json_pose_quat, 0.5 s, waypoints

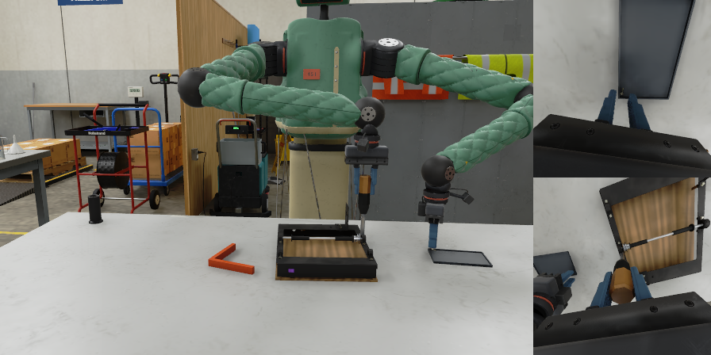R 696 111 191, 2 0 -100, 0 -100 0, 30. L 652 316 30, 1 1 -100, 96 -29 1, 22. Camera 1870 -38 475, -97 -10 -21, -10 99 0
{"right": {"position": [0.696, 0.111, 0.191], "rotation": [0.002, 1.000, -0.001, 0.011], "gripper": 0.030}, "left": {"position": [0.652, 0.316, 0.030], "rotation": [0.000, -0.803, -0.596, -0.006], "gripper": 0.022}}

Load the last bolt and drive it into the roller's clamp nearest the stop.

{"right": {"position": [0.696, 0.111, 0.199], "rotation": [0.000, 1.000, -0.001, 0.008], "gripper": 0.021}, "left": {"rotation": [0.000, -0.803, -0.596, -0.003]}}
